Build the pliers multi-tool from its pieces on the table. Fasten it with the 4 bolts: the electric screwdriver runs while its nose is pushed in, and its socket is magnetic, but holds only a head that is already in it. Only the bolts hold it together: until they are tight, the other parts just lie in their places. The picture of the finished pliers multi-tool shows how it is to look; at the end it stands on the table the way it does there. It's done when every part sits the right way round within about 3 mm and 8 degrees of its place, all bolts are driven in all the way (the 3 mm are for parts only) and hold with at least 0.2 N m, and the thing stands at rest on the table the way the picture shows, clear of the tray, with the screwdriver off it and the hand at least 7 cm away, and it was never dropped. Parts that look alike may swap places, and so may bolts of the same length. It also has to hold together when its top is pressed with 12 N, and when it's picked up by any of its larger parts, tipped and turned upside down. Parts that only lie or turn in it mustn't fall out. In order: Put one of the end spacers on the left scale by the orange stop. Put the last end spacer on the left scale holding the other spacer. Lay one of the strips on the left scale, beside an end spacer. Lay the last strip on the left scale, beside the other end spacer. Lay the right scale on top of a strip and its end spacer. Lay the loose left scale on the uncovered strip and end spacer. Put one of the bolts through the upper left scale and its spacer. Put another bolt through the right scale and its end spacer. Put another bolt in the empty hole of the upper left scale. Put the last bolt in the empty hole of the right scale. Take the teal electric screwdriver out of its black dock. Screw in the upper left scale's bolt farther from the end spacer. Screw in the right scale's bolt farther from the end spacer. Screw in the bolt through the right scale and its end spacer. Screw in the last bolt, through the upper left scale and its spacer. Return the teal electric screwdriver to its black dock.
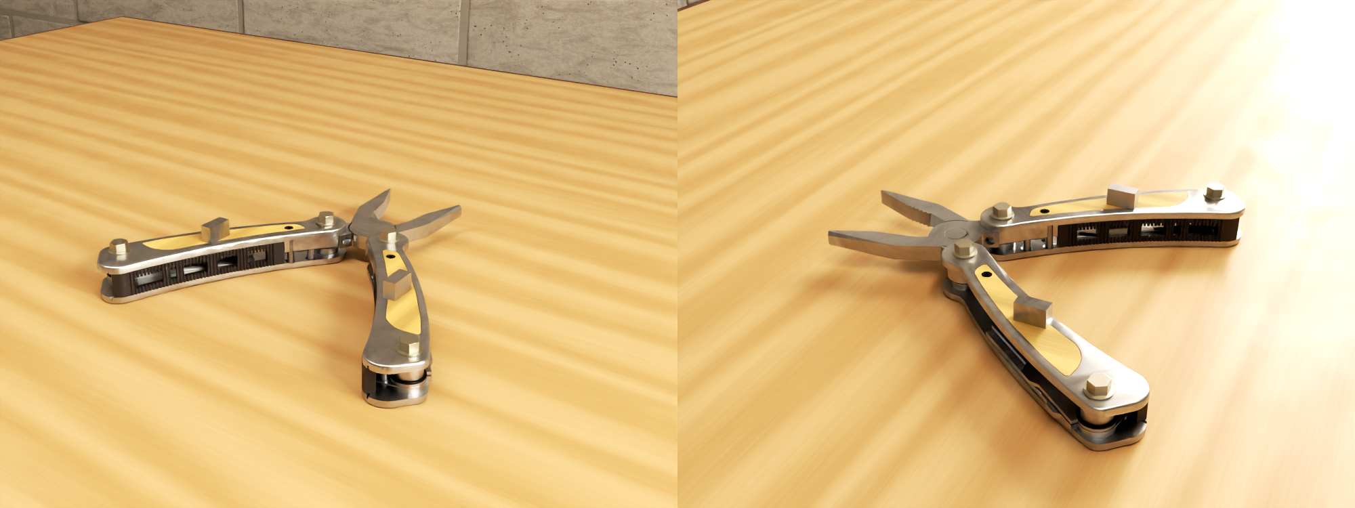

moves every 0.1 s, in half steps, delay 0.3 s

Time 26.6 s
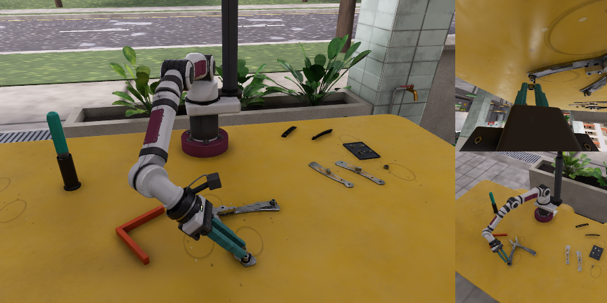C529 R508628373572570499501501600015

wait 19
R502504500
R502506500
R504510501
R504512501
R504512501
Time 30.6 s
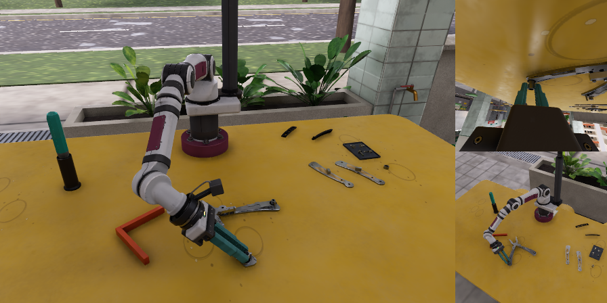C529 R510631373572570498501501600015

R500502500
R500502500
hold
hold
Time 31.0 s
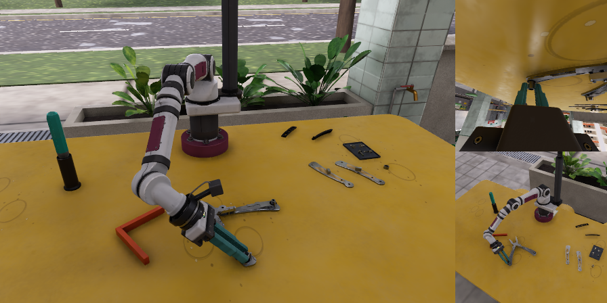C529 R510632374572570499501501600015

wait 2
R500502500
R498504500
R498504500
hold
R500502500
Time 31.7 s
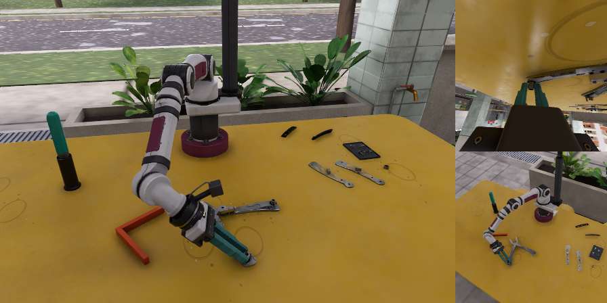C529 R510632374572570499501501600015

hold
hold
R500500500502500500515
R500500500502500500507
R500500500500500500500
